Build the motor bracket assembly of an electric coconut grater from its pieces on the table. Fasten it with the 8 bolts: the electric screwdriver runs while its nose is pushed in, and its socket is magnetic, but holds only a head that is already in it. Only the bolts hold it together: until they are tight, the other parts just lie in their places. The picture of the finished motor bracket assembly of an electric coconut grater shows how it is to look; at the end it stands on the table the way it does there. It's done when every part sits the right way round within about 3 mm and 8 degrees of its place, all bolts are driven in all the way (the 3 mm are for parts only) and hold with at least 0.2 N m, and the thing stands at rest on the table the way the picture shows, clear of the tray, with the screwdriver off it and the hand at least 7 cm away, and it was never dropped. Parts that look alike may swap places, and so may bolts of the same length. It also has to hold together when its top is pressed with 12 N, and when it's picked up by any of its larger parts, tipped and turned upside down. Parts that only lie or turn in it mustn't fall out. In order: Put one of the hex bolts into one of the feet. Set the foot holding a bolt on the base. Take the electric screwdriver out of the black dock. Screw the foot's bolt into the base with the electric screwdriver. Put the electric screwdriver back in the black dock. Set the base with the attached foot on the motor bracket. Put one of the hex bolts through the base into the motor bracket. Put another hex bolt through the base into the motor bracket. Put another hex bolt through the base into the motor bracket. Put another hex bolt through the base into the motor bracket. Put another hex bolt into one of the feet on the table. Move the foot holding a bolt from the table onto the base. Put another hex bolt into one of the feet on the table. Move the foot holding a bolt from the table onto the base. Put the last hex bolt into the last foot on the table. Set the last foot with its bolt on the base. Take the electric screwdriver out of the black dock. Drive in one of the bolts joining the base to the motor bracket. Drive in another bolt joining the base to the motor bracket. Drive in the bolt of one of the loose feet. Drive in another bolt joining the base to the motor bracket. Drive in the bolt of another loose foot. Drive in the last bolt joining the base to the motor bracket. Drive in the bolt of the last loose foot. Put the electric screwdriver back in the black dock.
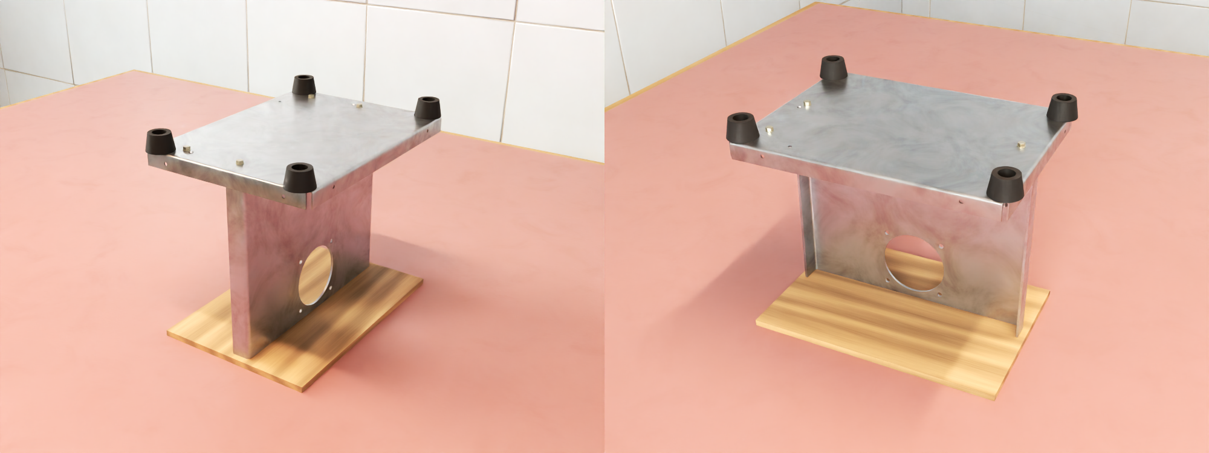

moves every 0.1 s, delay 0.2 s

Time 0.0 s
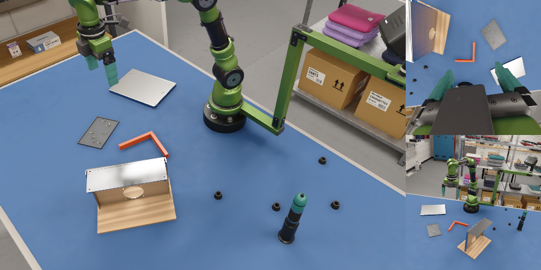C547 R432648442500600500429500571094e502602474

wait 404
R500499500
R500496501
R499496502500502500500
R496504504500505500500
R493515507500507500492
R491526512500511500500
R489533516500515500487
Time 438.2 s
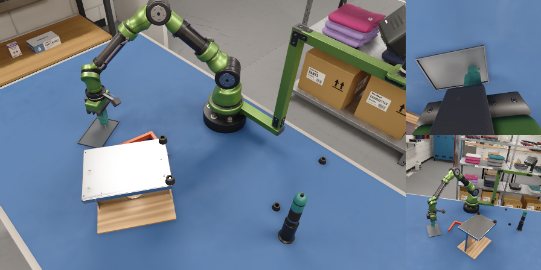C547 R409727473500600500528500596000e469622489

R498492500
R499494500
R500497500
hold
hold
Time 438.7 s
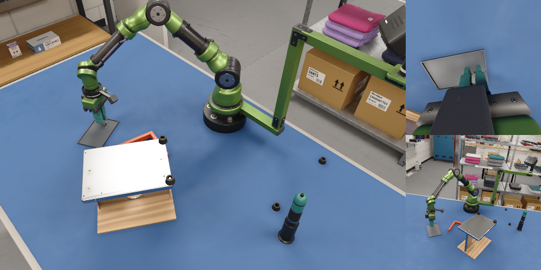C547 R408724474500600500528500596013e469621489

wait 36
R500499500
R500494500500499500500
R500490500500498500500
R500492499500494501500
R500497499500489501500
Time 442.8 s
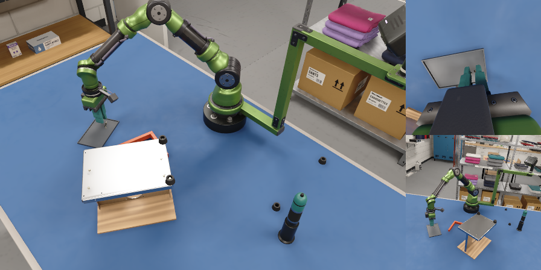C547 R408722474500600500526500596013e470620489

R500499499500485501500
R500499499500483502500
R501499498500481502500
R501500499500481502500e503497499
R501500499500481502500
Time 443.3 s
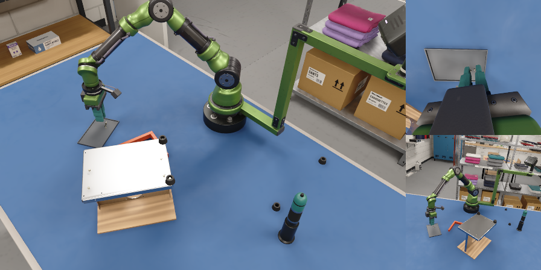C547 R408721473497600499499501600013e472619491

R501500498500481502504
R502500498500482502500e503498500
R501500498500482502500e503497497
R501500498499481502500
R501500499499481501504e502498501
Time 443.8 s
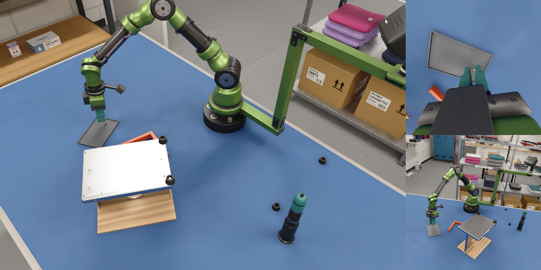C547 R409721472494600498465500594014e473618490

R501499499499481501500
R501499498499481502497e502498498
R501500498499482502500
R501500497499482501500e501499498
R501500498499481501500e501499499
